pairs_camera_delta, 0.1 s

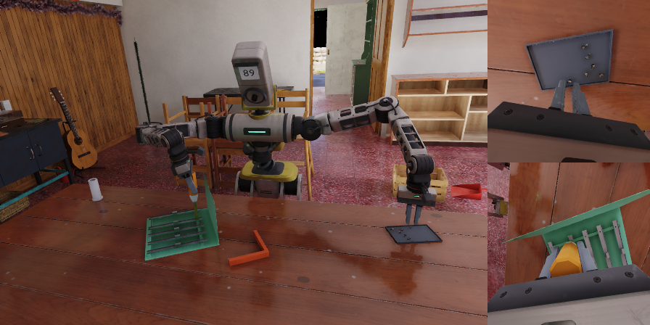R -188 97 1172, 32 87 38, 15 35 -92, 33. L 586 200 1076, 7 92 38, -93 -8 37, 14. Base. Camera 1417, -6 -93 -37

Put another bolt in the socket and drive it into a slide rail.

R: position x=+0 y=+0 z=+0 rotation rx=-0.1 ry=+0.1 rz=-0.1 grip=-10 | L: position x=+0 y=+0 z=+0
